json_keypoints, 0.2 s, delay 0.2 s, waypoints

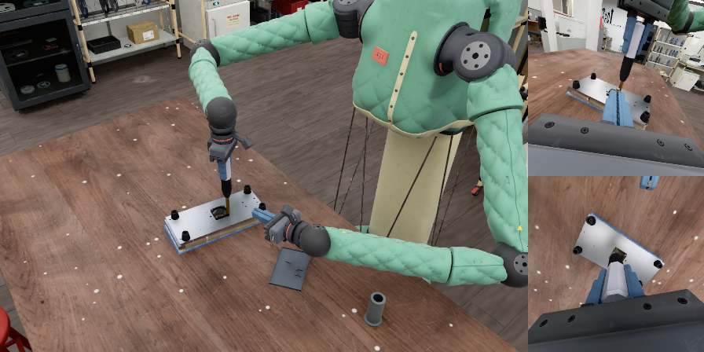R 691 -139 219, 0 0 -100, 81 59 0, 29. L 684 12 155, 21 -97 -13, -98 -21 0, 2. Base. Camera 1261 790 1061, -48 -62 -62, -79 61 0
{"right": {"points": [691.2, -138.8, 338.6, 671.0, -153.4, 218.6, 710.7, -124.4, 218.5]}, "left": {"points": [659.6, 128.7, 170.0, 673.8, 10.0, 154.9, 695.1, 14.5, 154.9]}, "base": [0.0, 0.0, 0.000]}

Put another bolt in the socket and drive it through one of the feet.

{"right": {"points": [691.7, -139.2, 341.1, 675.6, -151.1, 221.2, 706.9, -128.0, 221.0]}, "left": {"points": [659.5, 128.9, 170.7, 674.7, 10.4, 155.3, 694.2, 14.6, 155.3]}, "base": [0.0, 0.4, 0.000]}
